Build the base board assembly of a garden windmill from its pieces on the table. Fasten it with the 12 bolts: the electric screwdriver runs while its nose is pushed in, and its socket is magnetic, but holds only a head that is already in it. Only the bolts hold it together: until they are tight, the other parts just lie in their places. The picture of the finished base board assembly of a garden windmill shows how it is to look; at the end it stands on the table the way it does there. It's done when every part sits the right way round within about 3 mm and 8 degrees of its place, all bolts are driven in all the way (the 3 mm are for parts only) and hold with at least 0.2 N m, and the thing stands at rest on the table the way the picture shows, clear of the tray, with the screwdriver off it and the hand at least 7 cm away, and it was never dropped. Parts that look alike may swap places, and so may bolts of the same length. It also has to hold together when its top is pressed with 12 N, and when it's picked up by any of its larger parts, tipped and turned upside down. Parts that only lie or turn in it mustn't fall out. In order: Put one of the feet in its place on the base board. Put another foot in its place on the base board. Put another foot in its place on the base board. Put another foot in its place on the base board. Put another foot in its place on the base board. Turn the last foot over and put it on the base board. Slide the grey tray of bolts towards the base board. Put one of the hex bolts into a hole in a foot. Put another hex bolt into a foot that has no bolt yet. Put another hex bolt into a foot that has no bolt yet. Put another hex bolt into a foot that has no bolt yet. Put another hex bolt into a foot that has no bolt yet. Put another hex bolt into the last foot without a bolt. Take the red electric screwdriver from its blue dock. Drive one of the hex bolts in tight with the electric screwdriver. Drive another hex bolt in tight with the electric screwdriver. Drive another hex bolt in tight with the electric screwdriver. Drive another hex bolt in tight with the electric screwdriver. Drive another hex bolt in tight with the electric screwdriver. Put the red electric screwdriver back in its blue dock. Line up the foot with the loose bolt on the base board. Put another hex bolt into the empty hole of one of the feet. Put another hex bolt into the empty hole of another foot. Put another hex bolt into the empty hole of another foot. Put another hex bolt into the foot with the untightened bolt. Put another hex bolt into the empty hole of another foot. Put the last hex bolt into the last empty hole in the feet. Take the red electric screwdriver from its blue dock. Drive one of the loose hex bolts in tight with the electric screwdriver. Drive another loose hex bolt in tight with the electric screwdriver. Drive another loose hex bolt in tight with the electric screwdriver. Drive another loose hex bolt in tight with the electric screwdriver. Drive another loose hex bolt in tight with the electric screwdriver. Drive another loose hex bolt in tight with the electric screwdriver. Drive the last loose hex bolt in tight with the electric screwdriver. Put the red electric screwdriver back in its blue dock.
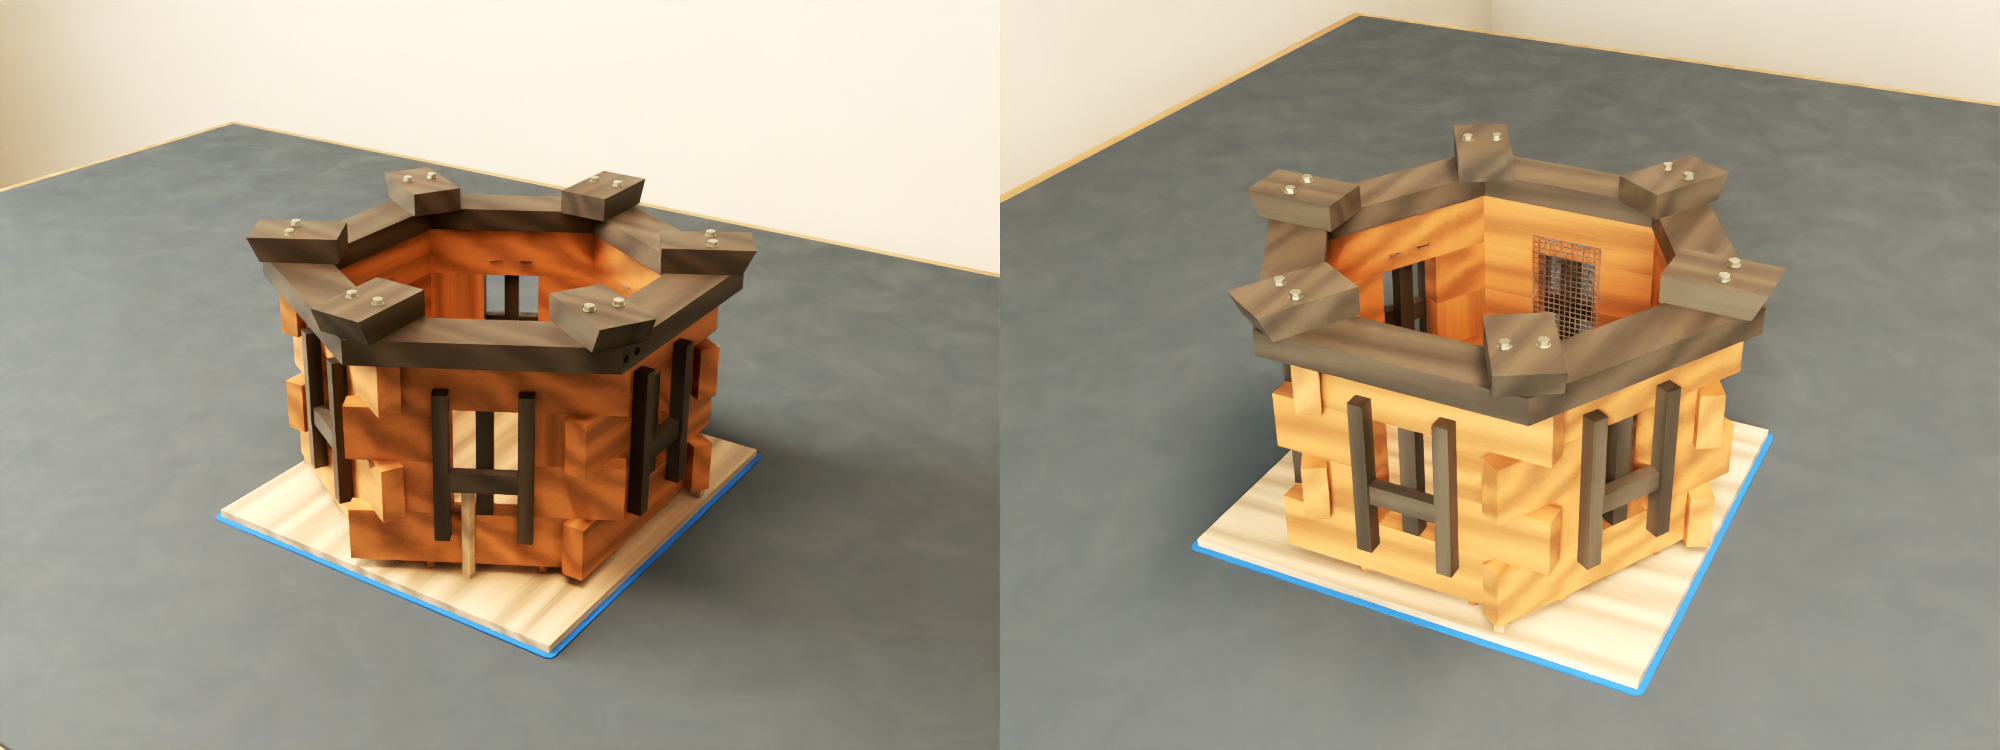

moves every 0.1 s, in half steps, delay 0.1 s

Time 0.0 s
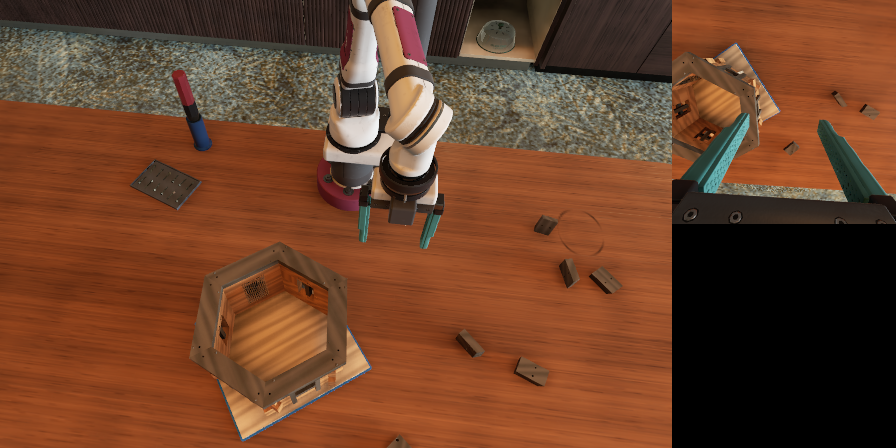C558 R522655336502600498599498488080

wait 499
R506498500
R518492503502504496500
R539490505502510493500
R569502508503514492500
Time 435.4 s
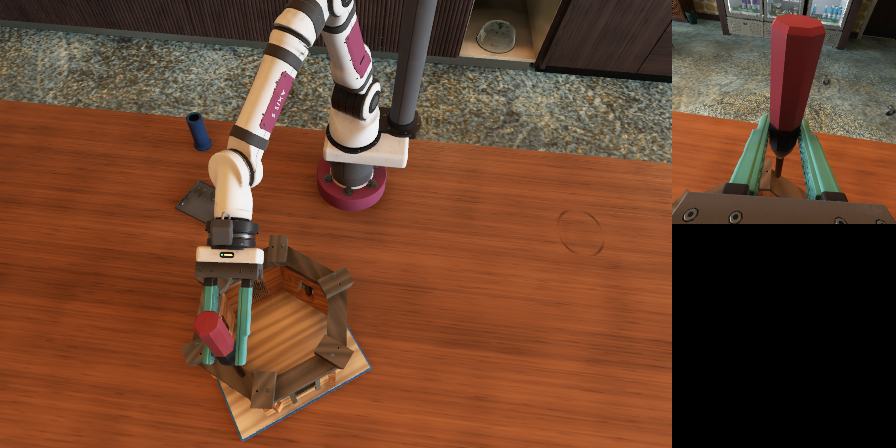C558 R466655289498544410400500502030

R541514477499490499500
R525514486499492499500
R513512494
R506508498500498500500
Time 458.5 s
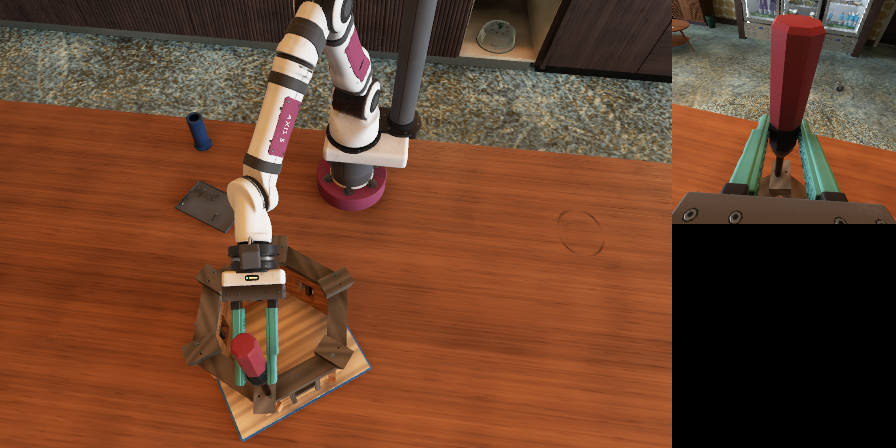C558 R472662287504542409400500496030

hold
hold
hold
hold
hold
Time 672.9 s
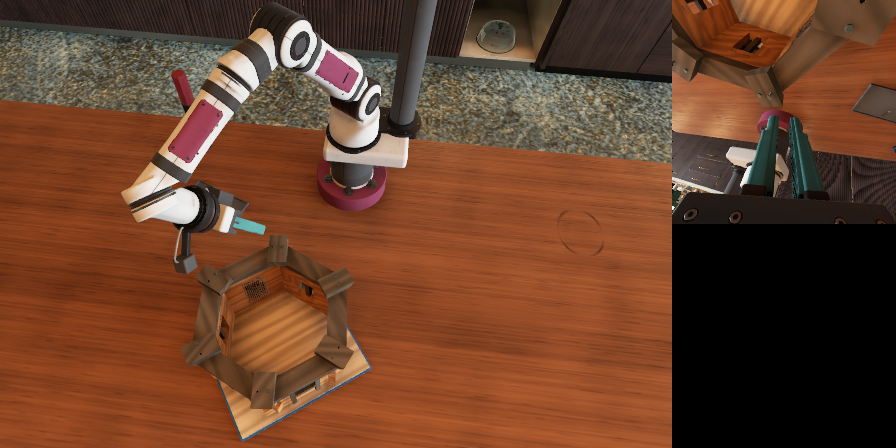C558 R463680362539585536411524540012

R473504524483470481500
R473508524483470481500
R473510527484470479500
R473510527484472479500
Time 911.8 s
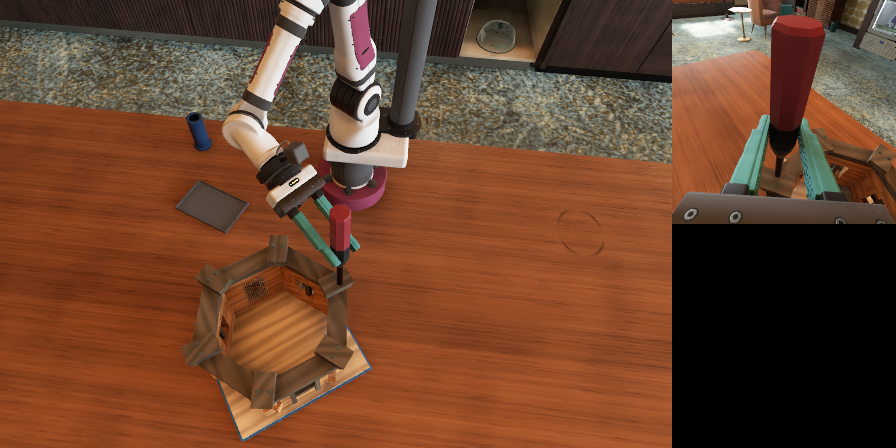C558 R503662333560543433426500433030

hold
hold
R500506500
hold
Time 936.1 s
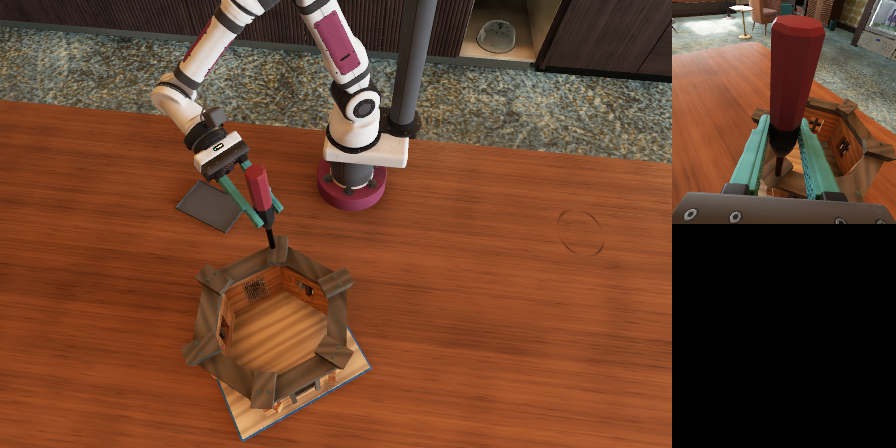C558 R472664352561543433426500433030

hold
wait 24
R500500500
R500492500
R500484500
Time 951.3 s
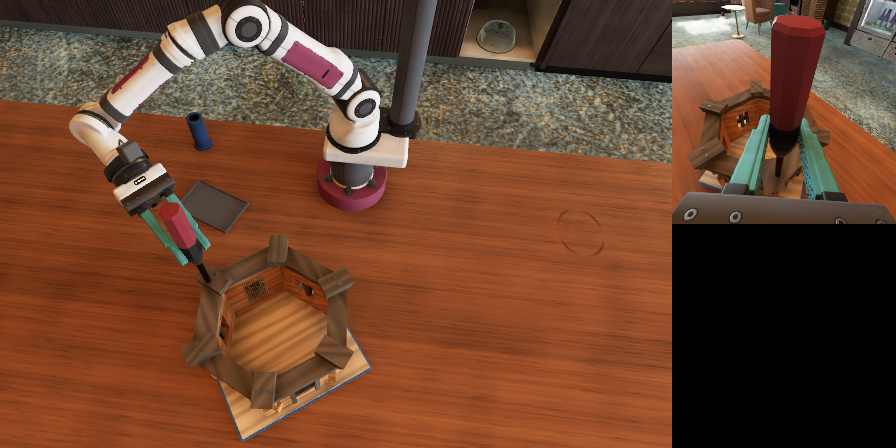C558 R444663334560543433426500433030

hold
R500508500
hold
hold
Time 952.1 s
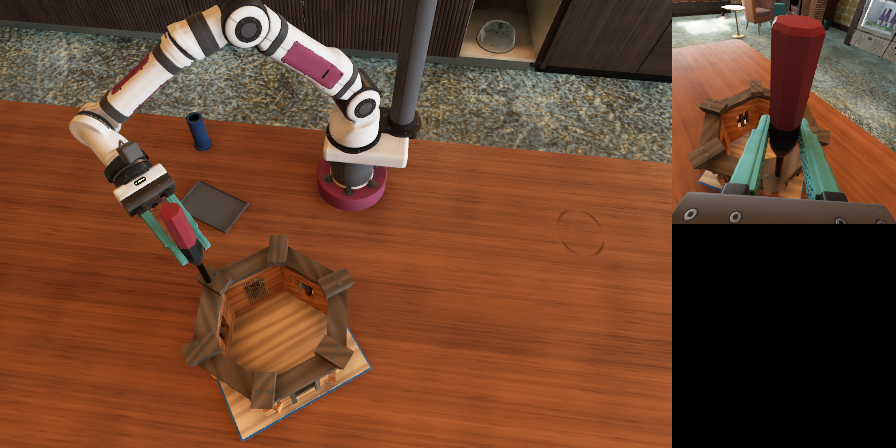C558 R444663334560543433426500433030

hold
hold
R500506500
R500508500
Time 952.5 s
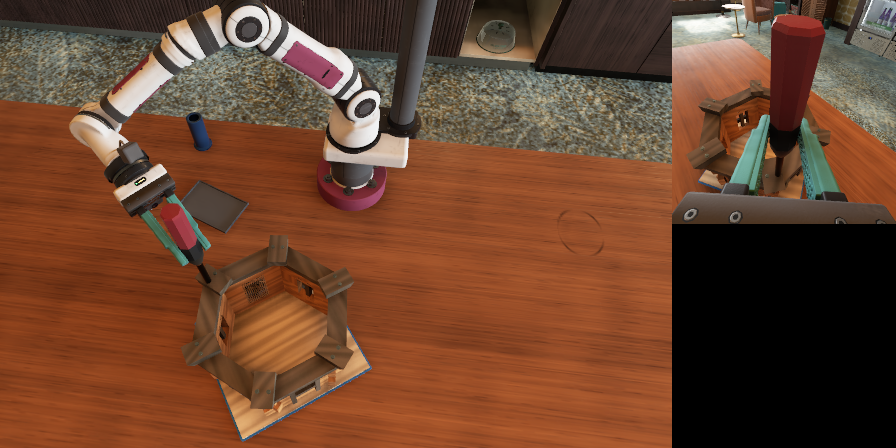C558 R444663334560544433426500433030

hold
hold
hold
hold
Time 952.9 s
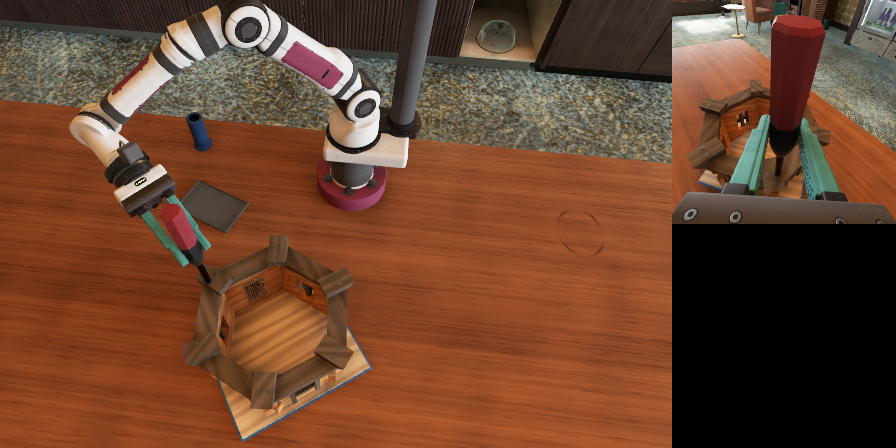C558 R444664334561543433426500433030

hold
hold
hold
hold
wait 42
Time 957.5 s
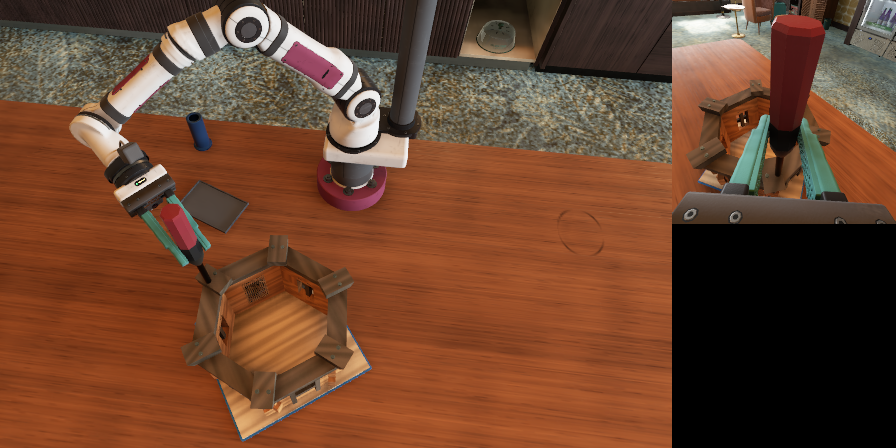C558 R444664334560543433426500433030

hold
hold
hold
hold
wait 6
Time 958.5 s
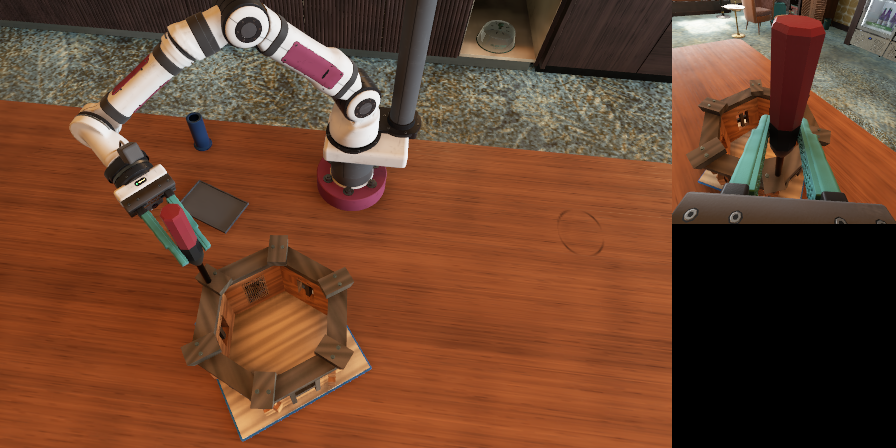C558 R444664334560543433426500433030

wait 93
R500502500
R500494500
R500486503
R498478510501504501500
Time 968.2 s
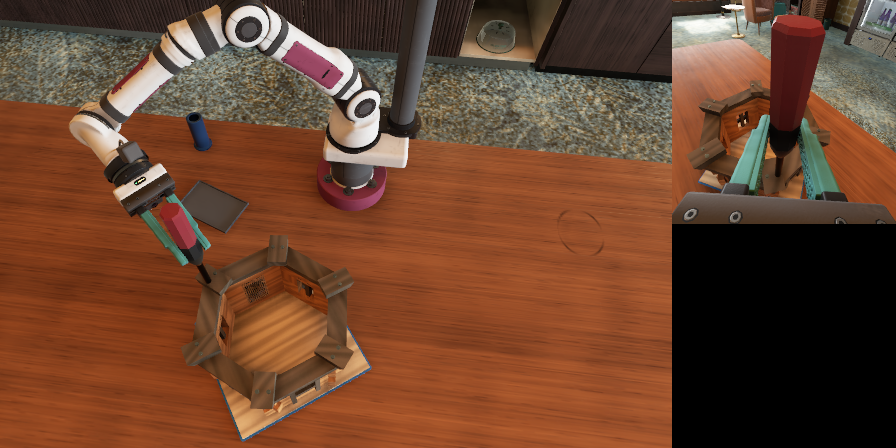C558 R444663334560543433426500433030

R491470529501510501500
R483474556500516500500
R475482581499520499500
R472492595501520499500
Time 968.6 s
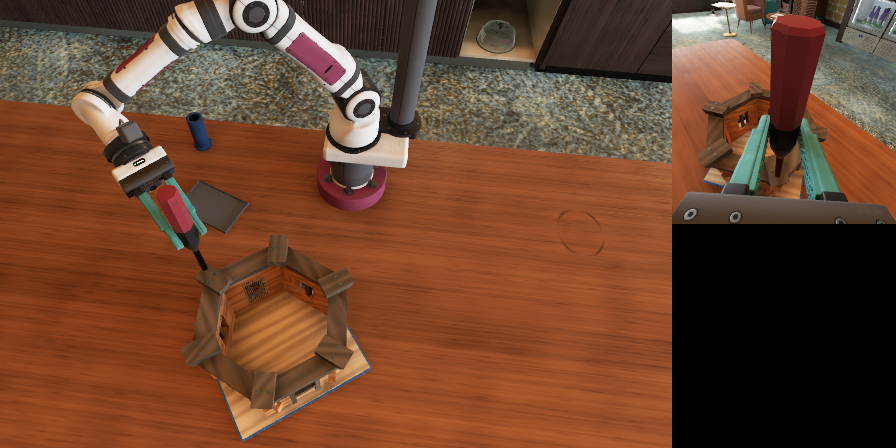C558 R442658341555544429421499439030

R470498599501520499500
R470504602501518499500
R470508602500518500500
R470512602501520501500
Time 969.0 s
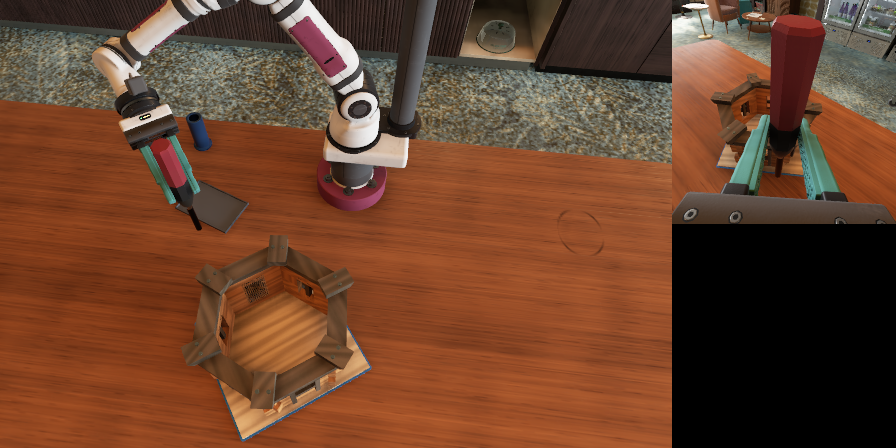C558 R436658361543543421412500452030

R470512602501522499500
R470514602501522499500
R470516602501522499500
R470518602501522499500
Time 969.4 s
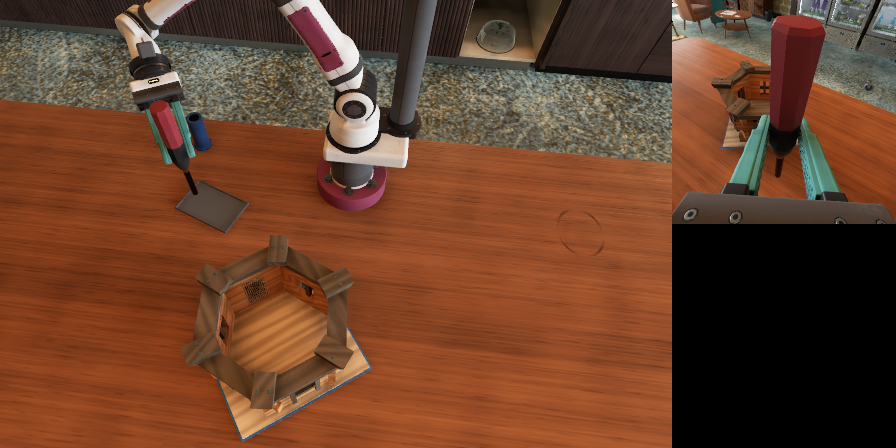C558 R430660383530543415406500466030

R469518600501522499500
R469520600501522501500
R470522602501522501500
R468522603500522500500
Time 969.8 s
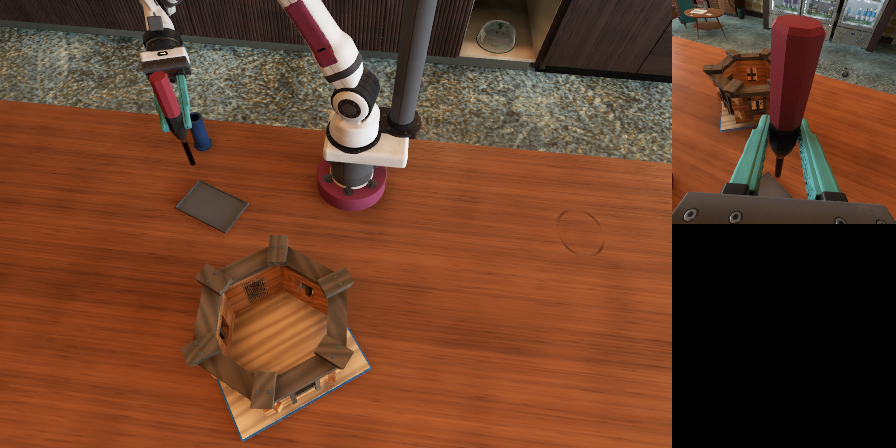C558 R424664404516543411402500482030

R468522603501522499500
R470524602501522499500
R471526600501522501500
R470528599501522501500
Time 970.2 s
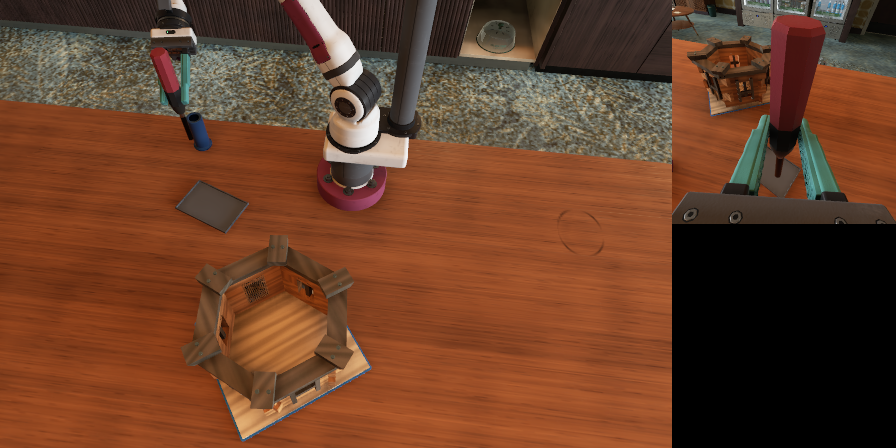C558 R417668426502543410400500498030

R470530599500522500500
R473534596500522500500
R477538582501522501500
R483542556503518500500
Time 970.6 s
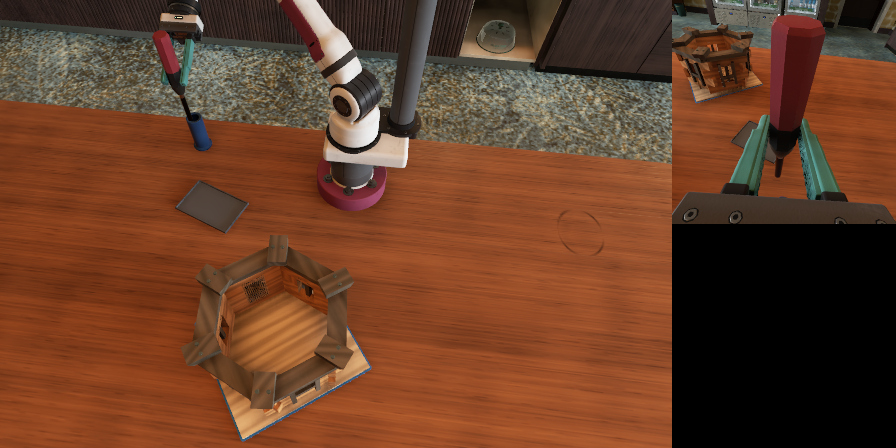C558 R412675446489543411401500513030

R491544532501512499500
R496542514500508500500
R500540506
R500540500
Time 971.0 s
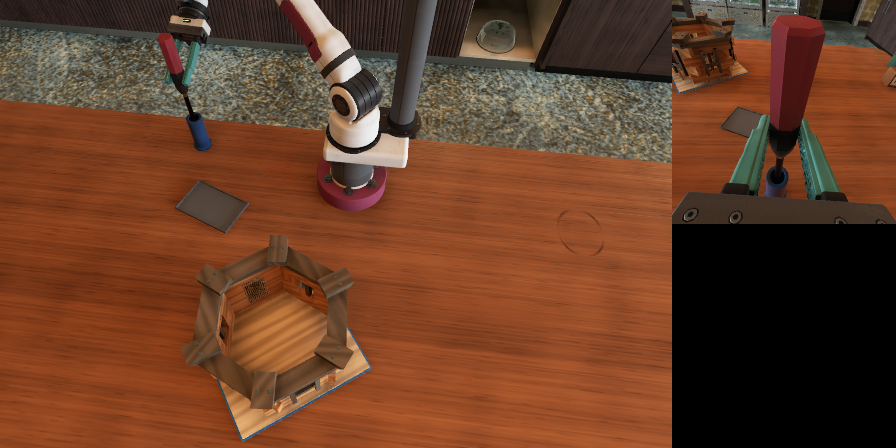C558 R409683454480544412402500522030

R500540500
R500540500
R501540501
R501542501
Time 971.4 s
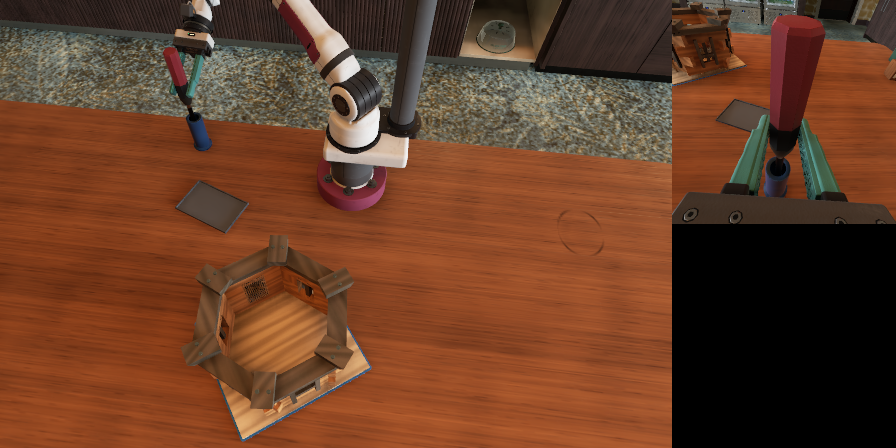C558 R409693454480544412403500522030

R500540500
R500540500
R500536500
R501528501
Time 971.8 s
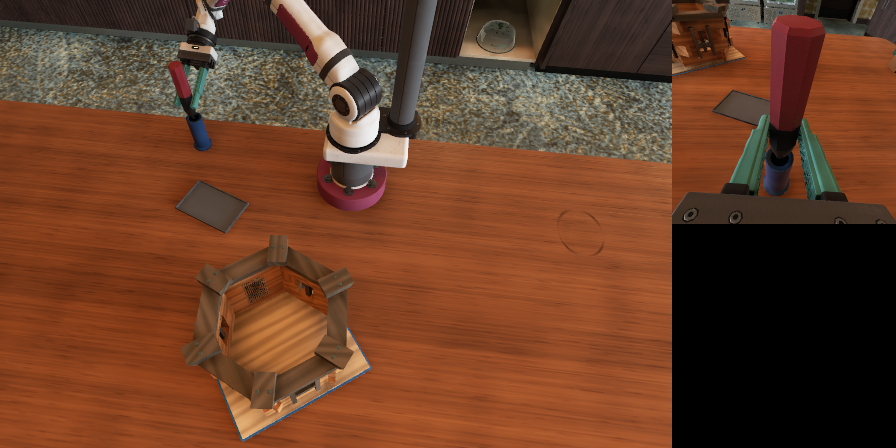C558 R410702454480544412403500522030

R500518500
R499510501
R499506501
R500504500
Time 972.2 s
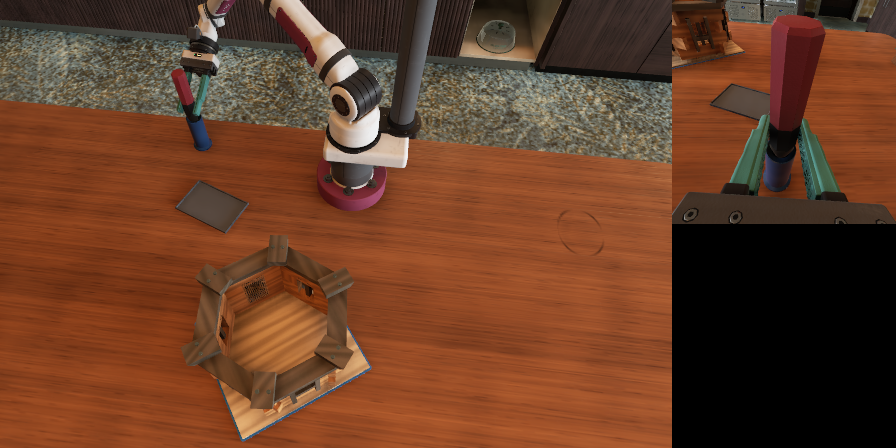C558 R410706454480544412403500522030

hold
hold
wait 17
R499500499500500500526
hold
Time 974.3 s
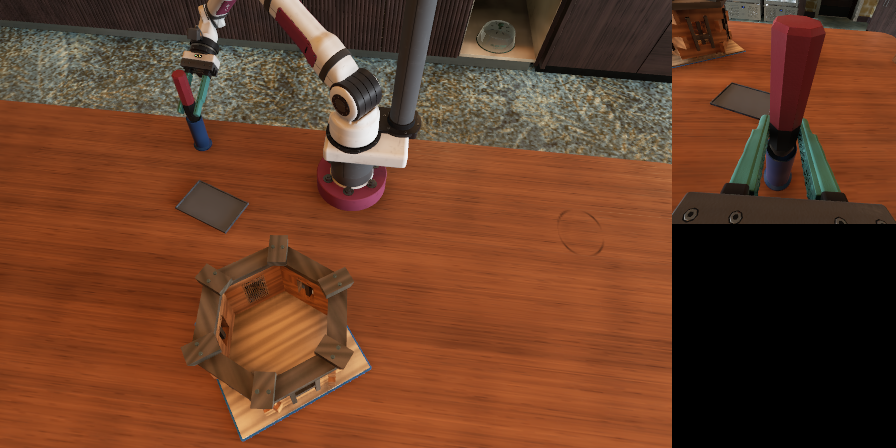C558 R410706455480544412403500522030

hold
hold
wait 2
R500500503
R502500514
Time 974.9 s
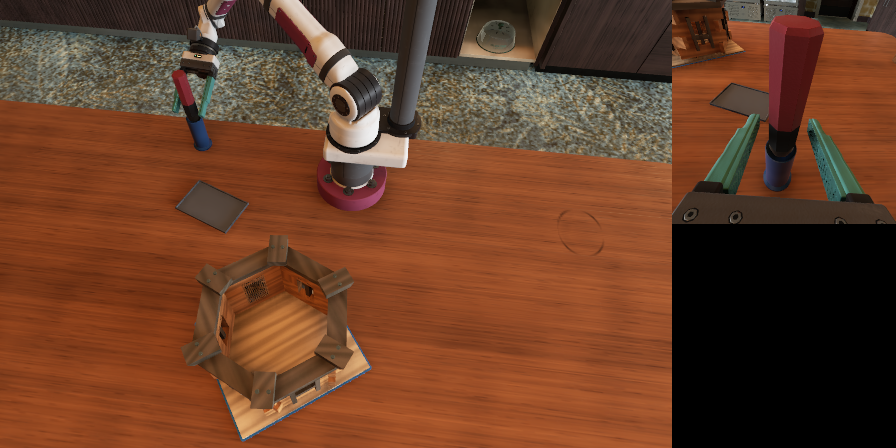C558 R410706454480544412403500522056

R507500529
R509500540
R509500546
R509494546
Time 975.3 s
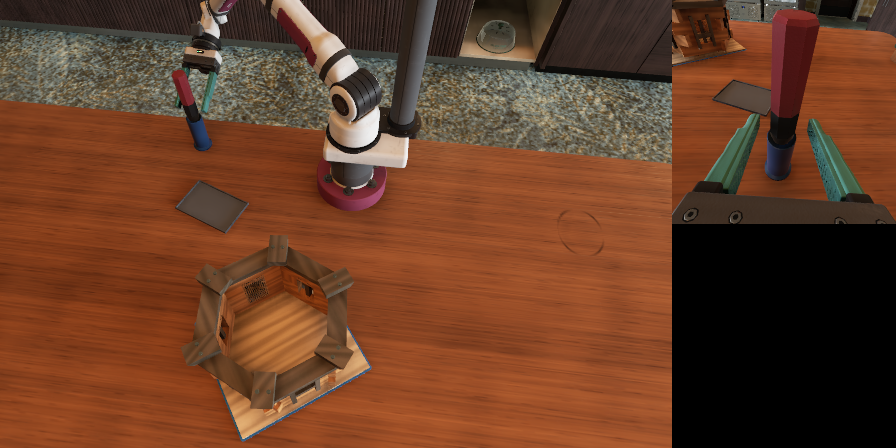C558 R411706461480544412403500522056

R509484546
R509468546
R507456544
R506460537
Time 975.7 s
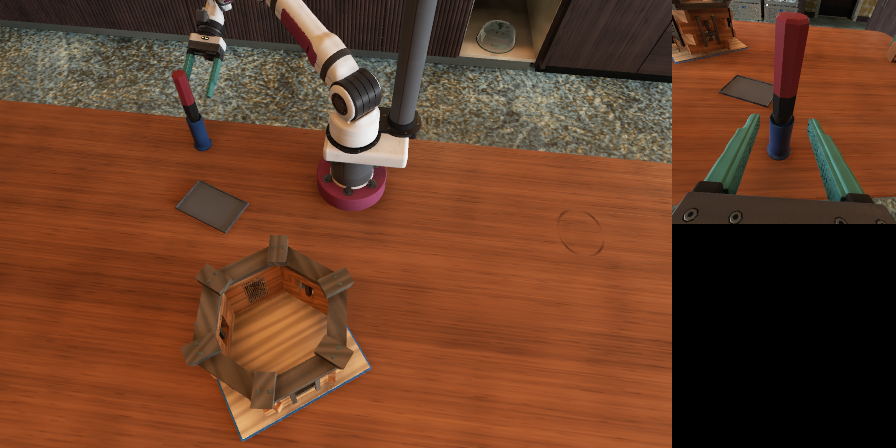C558 R413701471480544413403500523056

R506472524
R502484511
R500494503
hold
